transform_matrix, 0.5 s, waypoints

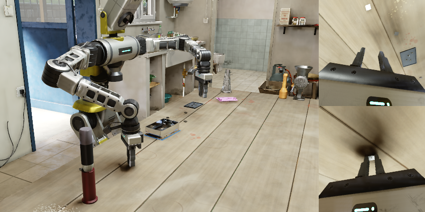R 390 -405 16, 0 0 -100, -74 67 0, 17. L 431 259 132, 1 0 -100, -71 70 -1, 40. Base. Camera 967 -1302 553, -44 85 -29, 89 46 1
right matrix: -0.667 -0.745 0.001 0.390 -0.745 0.667 0.000 -0.405 -0.001 -0.001 -1.000 0.016; gripper: 0.017
left matrix: -0.703 -0.711 0.012 0.431 -0.711 0.703 -0.002 0.259 -0.007 -0.010 -1.000 0.132; gripper: 0.040
base: 0.000 0.000 0.000

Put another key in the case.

right matrix: -0.493 -0.870 0.001 0.386 -0.870 0.493 0.001 -0.385 -0.001 0.000 -1.000 0.046; gripper: 0.007
left matrix: -0.709 -0.705 0.012 0.431 -0.705 0.709 -0.003 0.259 -0.007 -0.011 -1.000 0.132
base: 0.000 0.000 -0.001
